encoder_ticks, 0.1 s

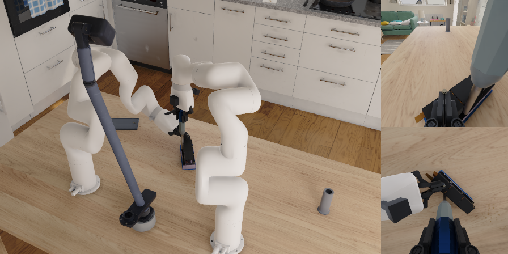R joints 25 13 24 103 -6 64 65, 430 55 219, 0 0 -100, -26 -97 0, 29. L joints -1 27 9 127 79 66 -151, 473 71 80, -9 -92 -38, -100 9 1, 2. Camera -847 -647 1240, 71 37 -60, 46 -89 0
2327,2201,2318,3220,1983,2782,2787,29,2037,2353,2153,3495,2951,2797,332,2

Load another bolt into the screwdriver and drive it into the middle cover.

2327,2203,2317,3225,1985,2777,2789,0,2037,2353,2153,3495,2951,2796,332,0
